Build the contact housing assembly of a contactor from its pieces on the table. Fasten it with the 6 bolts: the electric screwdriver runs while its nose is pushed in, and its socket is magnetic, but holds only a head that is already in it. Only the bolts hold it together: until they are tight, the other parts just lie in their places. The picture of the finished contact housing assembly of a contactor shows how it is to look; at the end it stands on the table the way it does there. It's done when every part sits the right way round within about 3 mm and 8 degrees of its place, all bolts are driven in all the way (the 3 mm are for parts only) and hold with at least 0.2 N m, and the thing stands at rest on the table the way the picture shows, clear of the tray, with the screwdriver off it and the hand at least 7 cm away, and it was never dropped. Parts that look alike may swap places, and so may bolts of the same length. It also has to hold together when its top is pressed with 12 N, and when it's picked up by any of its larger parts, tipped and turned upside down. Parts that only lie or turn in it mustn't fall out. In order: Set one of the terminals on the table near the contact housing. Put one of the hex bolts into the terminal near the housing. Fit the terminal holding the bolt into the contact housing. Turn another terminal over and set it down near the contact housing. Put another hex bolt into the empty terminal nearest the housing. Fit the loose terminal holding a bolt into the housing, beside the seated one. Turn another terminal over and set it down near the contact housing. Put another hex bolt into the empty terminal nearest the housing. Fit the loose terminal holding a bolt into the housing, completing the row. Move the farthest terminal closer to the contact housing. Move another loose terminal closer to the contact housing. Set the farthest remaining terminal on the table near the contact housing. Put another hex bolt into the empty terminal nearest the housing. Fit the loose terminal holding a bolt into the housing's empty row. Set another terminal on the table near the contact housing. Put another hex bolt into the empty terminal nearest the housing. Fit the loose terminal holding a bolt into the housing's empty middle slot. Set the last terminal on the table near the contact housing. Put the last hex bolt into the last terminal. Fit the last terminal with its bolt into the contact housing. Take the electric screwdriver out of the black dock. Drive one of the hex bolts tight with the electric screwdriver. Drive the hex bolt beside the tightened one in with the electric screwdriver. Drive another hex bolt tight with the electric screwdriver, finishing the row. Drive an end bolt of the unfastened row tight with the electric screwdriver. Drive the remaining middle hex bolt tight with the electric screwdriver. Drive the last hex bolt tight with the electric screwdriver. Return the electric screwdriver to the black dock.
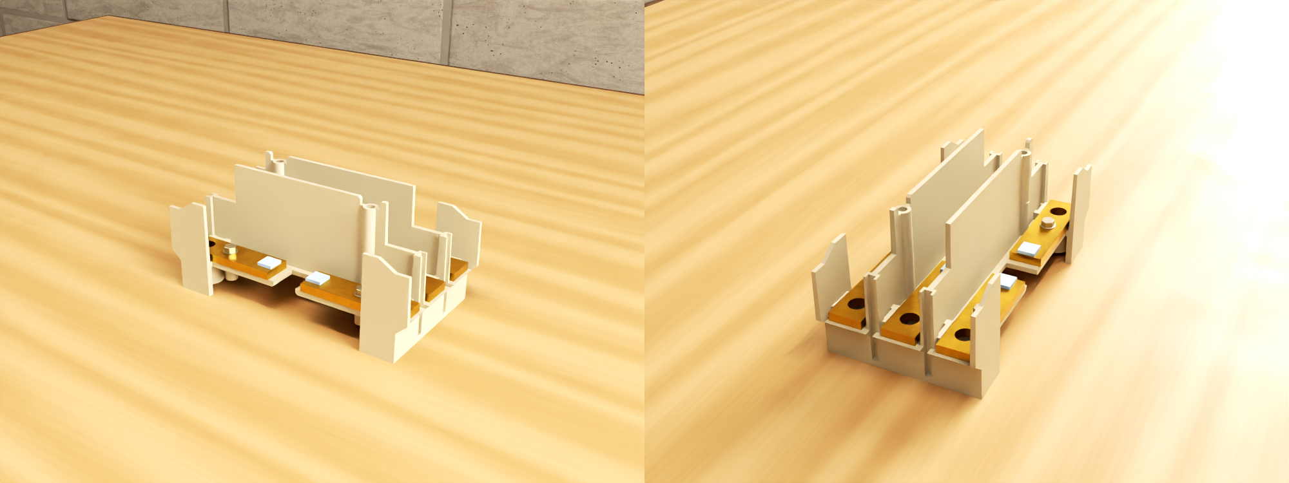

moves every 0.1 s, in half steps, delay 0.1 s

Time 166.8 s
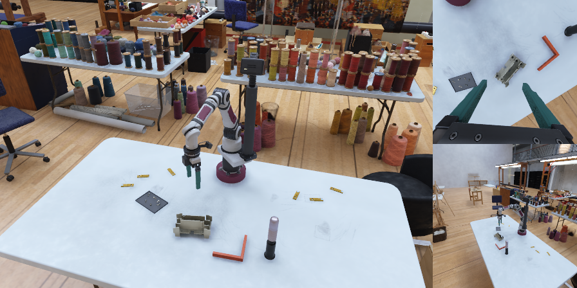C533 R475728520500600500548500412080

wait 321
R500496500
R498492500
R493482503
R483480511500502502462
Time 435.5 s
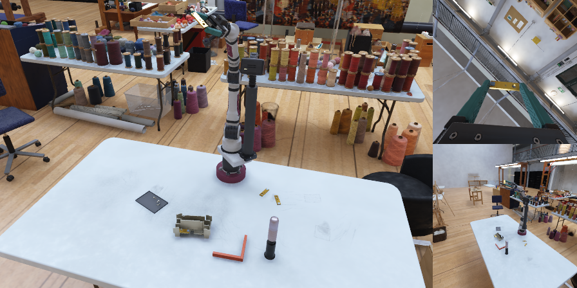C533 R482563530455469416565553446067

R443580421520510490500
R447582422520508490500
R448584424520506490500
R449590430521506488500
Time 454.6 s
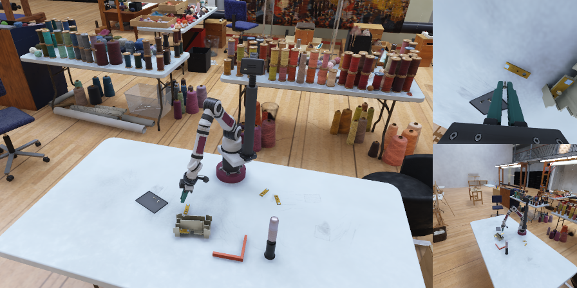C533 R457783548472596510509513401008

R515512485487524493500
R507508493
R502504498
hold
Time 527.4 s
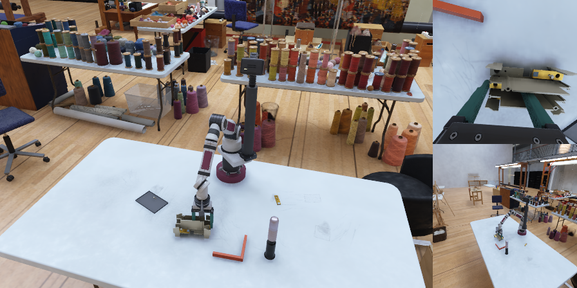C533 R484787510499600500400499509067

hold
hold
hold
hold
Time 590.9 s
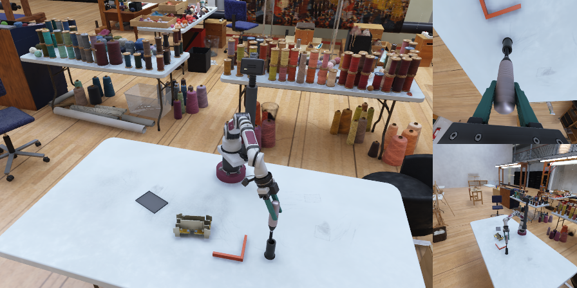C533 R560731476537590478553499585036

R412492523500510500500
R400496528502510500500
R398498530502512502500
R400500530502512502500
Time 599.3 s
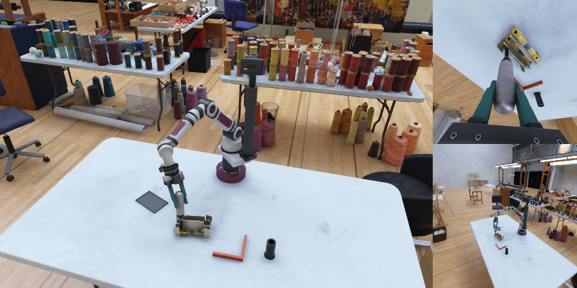C533 R463746502525590465581500558036

R497502493
R500502492
R502502492
R506502493
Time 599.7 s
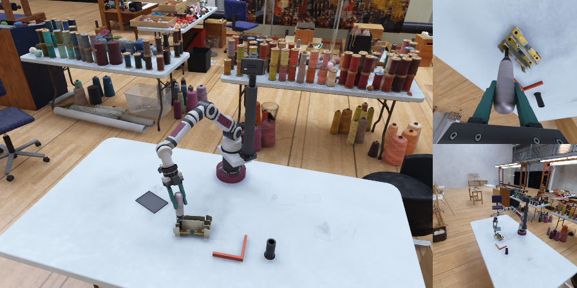C533 R463746501526591467581498558036

R509500496
R508498500
R506496501
R500496502
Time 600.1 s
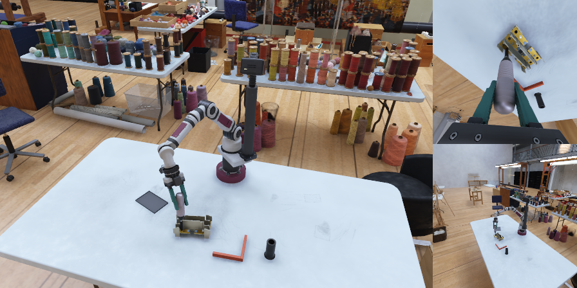C533 R464746500524591467581500558036

R494496501
hold
hold
R502496500
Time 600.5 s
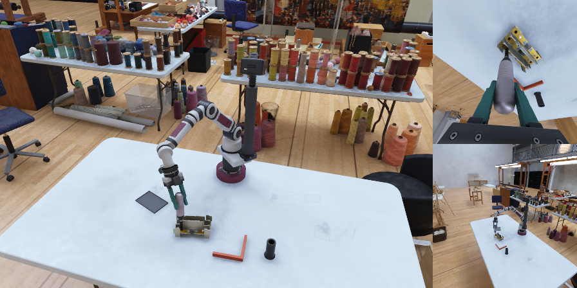C533 R463746500526590466581499558036

hold
hold
hold
hold
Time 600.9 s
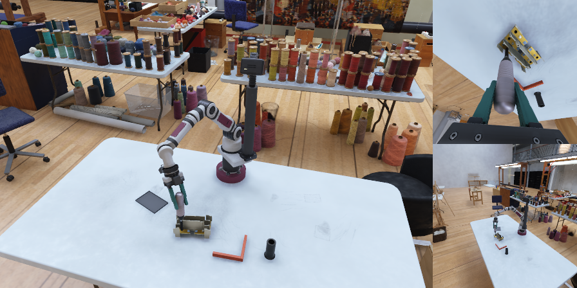C533 R463746500526590466581499558036

hold
hold
R500500500
R500504502
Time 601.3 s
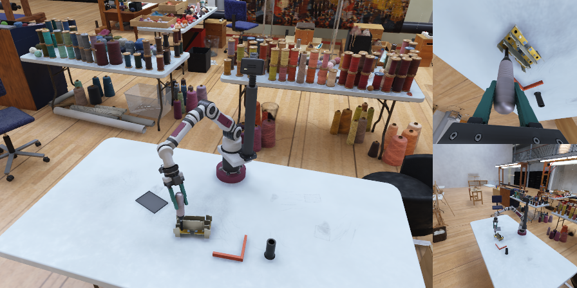C533 R463746500526590466581499558036

R500508502
R500508502
R500508500
R500508500
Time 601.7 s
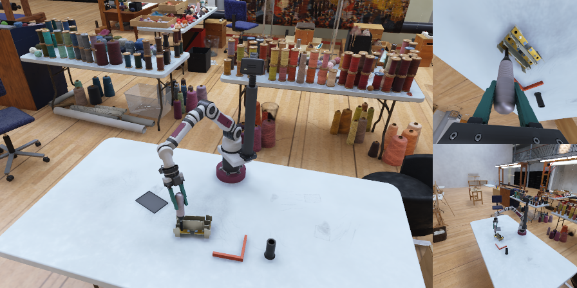C533 R463747501526590466581499558036

R500508500
hold
R500508500
R502508500
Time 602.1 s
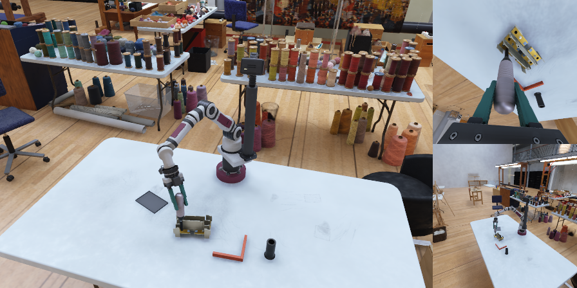C533 R463747501526590466581499558036

R502508500
R502508500
hold
R500508500
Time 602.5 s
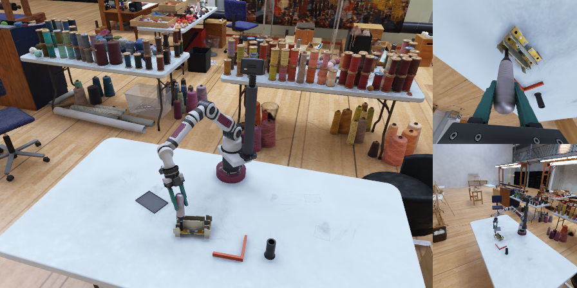C533 R463748501525590466581499558036

R500508500
R500510502
hold
R500510500
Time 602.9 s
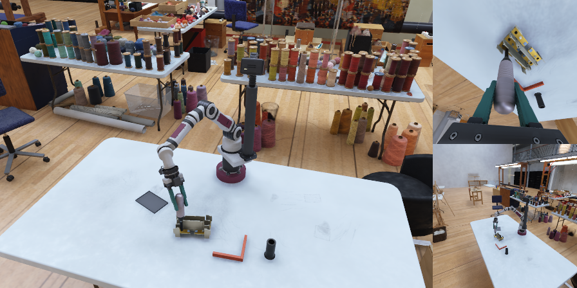C533 R463748501526590465581499558036

hold
hold
hold
R500510500
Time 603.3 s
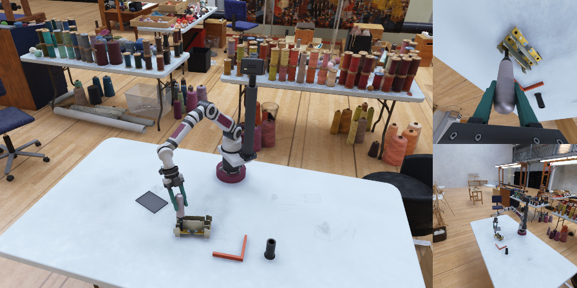C533 R463748501526590466581499558036

hold
hold
R502510500
R502510500
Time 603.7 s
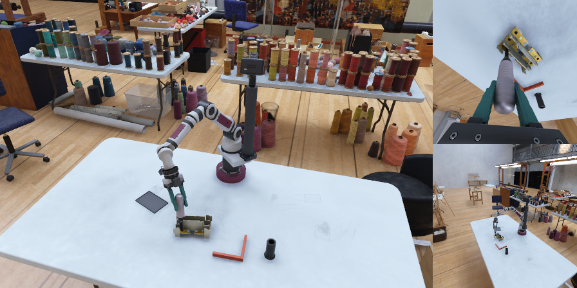C533 R463748501526590466581499558036

hold
R502510500
hold
R502510500
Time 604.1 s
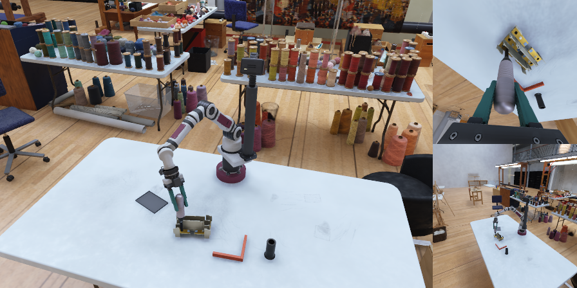C533 R463749501525590466581499558036

hold
hold
hold
hold
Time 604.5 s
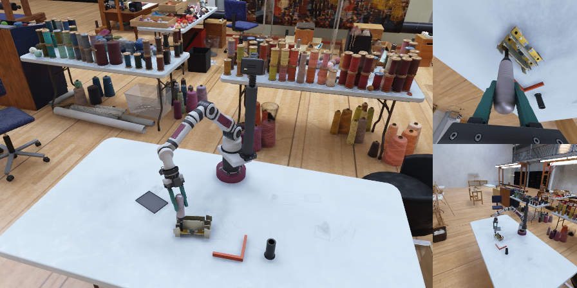C533 R463749501525590466581499558036

hold
hold
hold
hold
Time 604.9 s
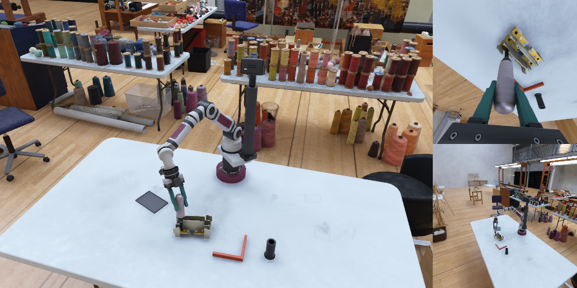C533 R463749501525590466581499558036

hold
hold
hold
hold
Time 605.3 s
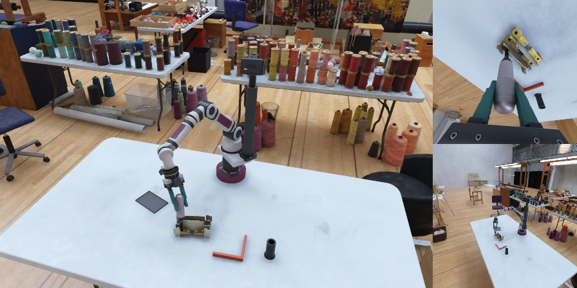C533 R463749501525590466581499558036

hold
hold
hold
hold
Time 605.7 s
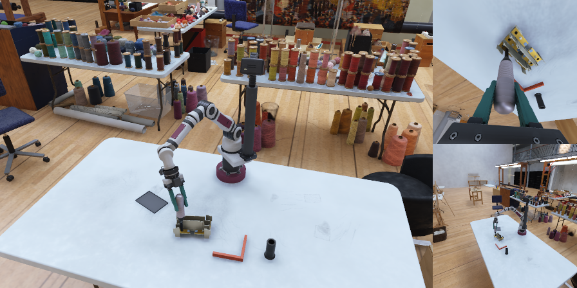C533 R463749501525590466581499558036

hold
hold
hold
hold
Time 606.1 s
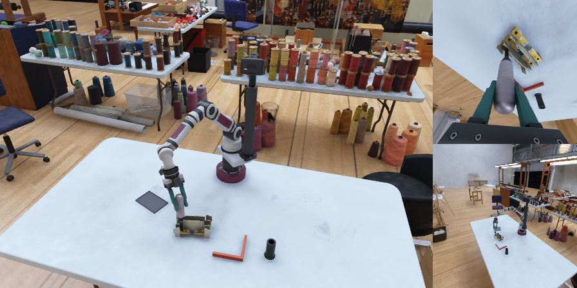C533 R463749501525590466581499558036

R504510501502500502500
R508510502501500504500
R518512502500500512500
R530514502499500522500
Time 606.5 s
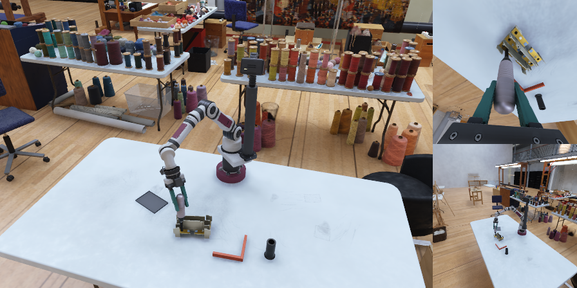C533 R464749501523591465581501558036

R538518504500500529500
R540522504499498533500
R540524506499498533500
R538526506499498533500
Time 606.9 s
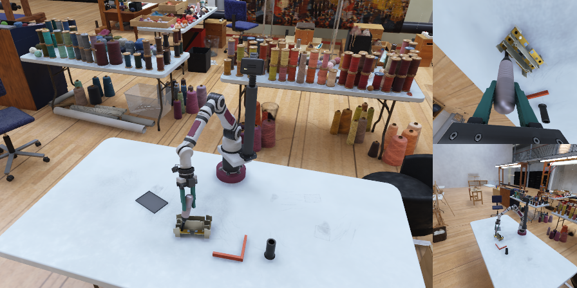C533 R472750501503593464580519557036

R532522505501498527500
R524514503500498518500
R516504501500498508500
R510494500500498502500
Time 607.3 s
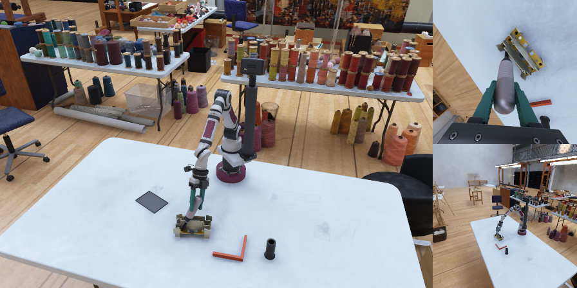C533 R478752502487592463575533557036

R504488499
R498478498499500494500
R496474499
R498480500501500496500
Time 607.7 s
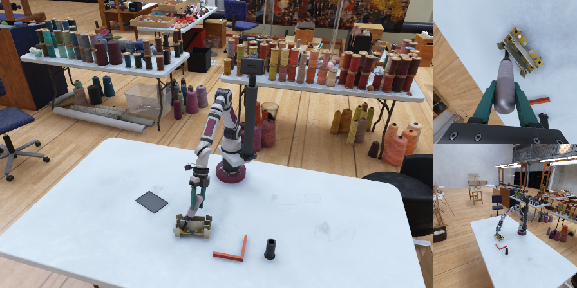C533 R478749501490592463575532558036

R500488500
hold
hold
hold
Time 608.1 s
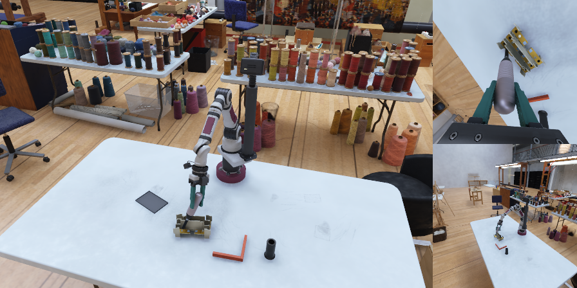C533 R478747502491593464575531558036

hold
hold
hold
R500498500500500502500
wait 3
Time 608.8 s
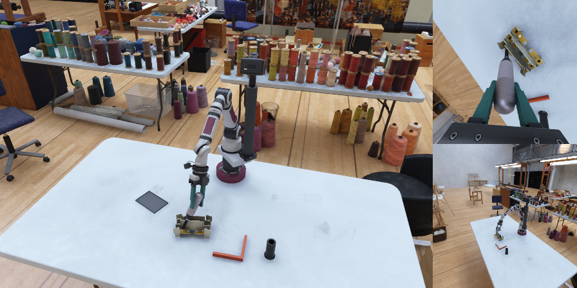C533 R478747502490593463575531558036

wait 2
R498496502500500500500
R494494501500500498500
R486486499502500492500
R475472501502502482500
R465456499501502476500
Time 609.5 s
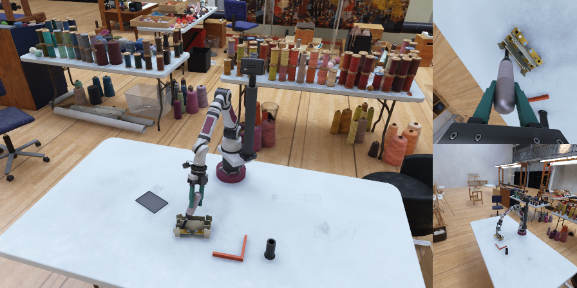C533 R477746502493593464576529558036

R458448495502500470500
R456446497503498468500
R457450499500500471500
R464460507499500477500
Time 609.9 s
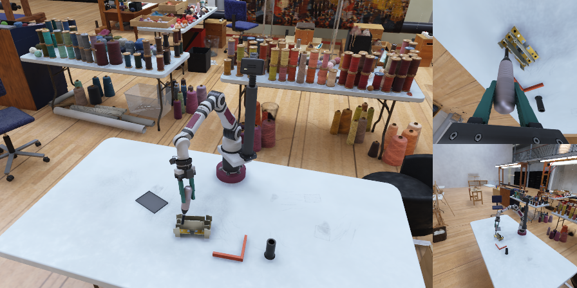C533 R468735502515593466581508559036

R474474519499500484500
R484488529500500490500
R492504531
R497514526
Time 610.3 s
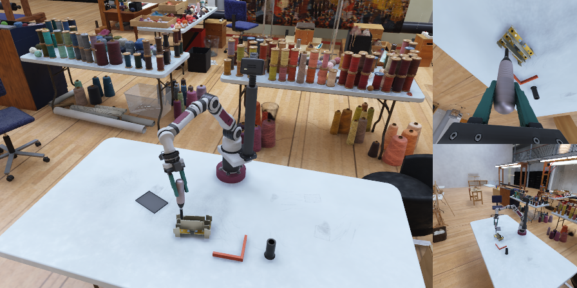C533 R464731506525591466581499558036

R501512515
R501506506
R500502500
R500500500
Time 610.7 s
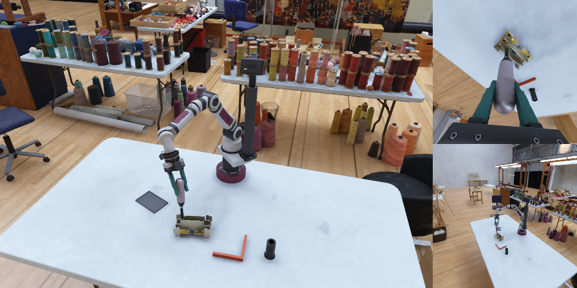C533 R464733508525591466581499558036

hold
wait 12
R500500500
R498502500
R498510500
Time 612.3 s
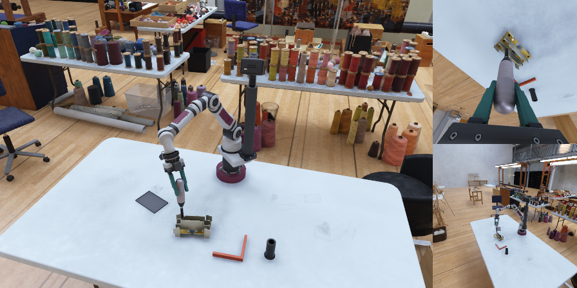C533 R464734508525591466581499558036

R498520500
R500530500
R500534500
R500532500
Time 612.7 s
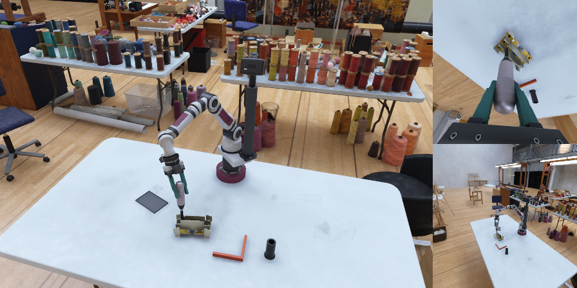C533 R464738508525591466581499558036

R500526500
R502518500
R502512500
R500506500
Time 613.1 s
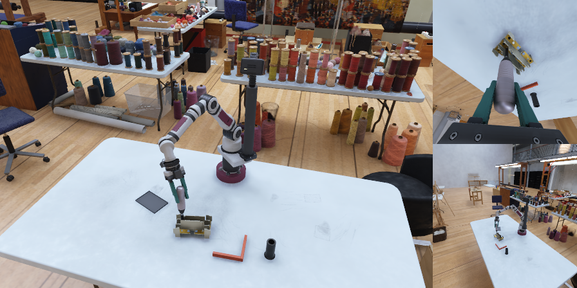C533 R464744508525591466581499558036

R500504500
R500502500
R502502500
R504502503
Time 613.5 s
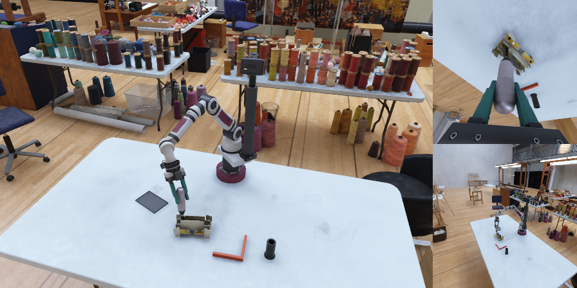C533 R464745508525591466581499558036

R503504505
R501504504
R497502504
R494502501
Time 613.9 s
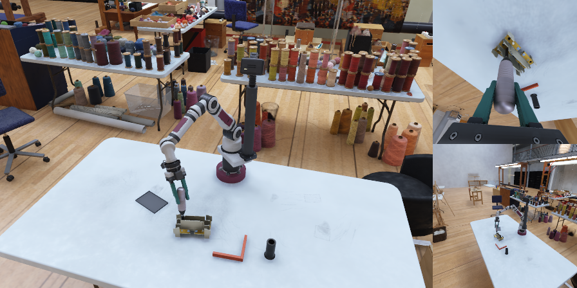C533 R464746508525591466581500558036

R492502500
R493502496
R497500495
R499498494
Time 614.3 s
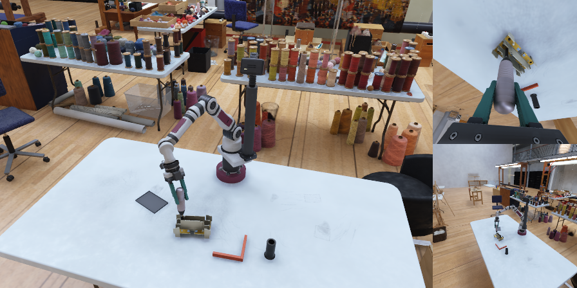C533 R463746508526590466581499559036

R504498493
R505498495
R507498497
R506498501
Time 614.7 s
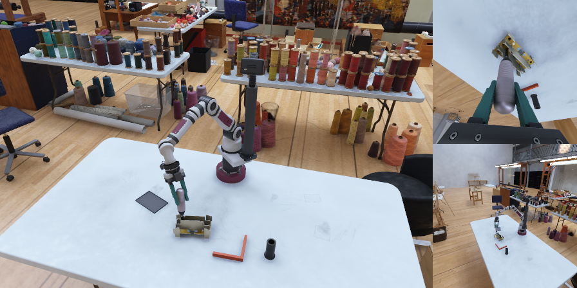C533 R464746507525591468581498558036

R505498503
R501496504
R494496501
R494496501
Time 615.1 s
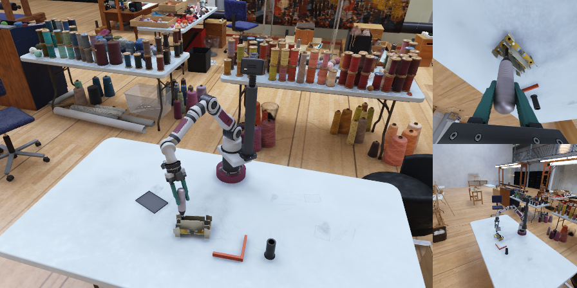C533 R464746508524591467581500559036

R498496500
R502496500
hold
hold
